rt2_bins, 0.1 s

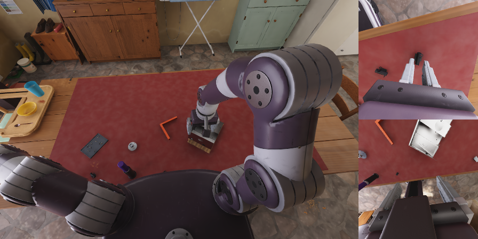R 320 -143 1105, 1 0 -100, 0 -100 0, 94. L 267 584 801, 0 0 -100, 42 91 0, 24. Base. Camera 10 -7 1692, 53 -7 -84, -13 -99 0

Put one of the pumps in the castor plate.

0 128 128 128 128 128 128 0 129 127 122 128 128 128 190 128 128 128
